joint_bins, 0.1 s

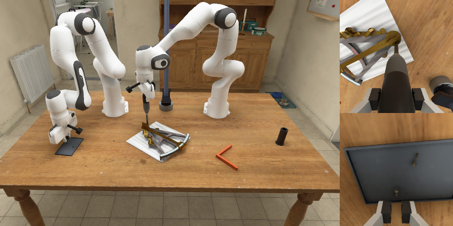R joints -42 17 10 153 -17 11 86, 418 -550 43, 0 0 -100, 98 -19 0, 12. L joints 9 4 56 131 -5 46 3, 281 -109 236, 1 0 -100, -91 -42 -1, 37. Camera 1387 28 822, -85 0 -53, -1 100 1

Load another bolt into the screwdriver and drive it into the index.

128 128 128 128 128 128 128 38 128 128 128 128 128 127 128 88
